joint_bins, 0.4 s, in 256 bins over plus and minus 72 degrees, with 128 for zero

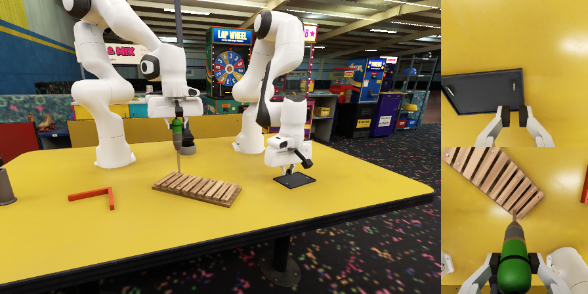R joints 35 -19 11 156 6 43 41, 332 -87 226, 0 0 -100, 1 -100 0, 36. L joints -15 17 18 148 -19 16 -154, 491 312 56, 0 0 -100, 10 -99 0, 11. Camera 1155 -174 401, -91 29 -30, 30 95 1

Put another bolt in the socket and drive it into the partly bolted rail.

128 128 128 128 128 128 128 0 116 139 136 124 134 120 115 36
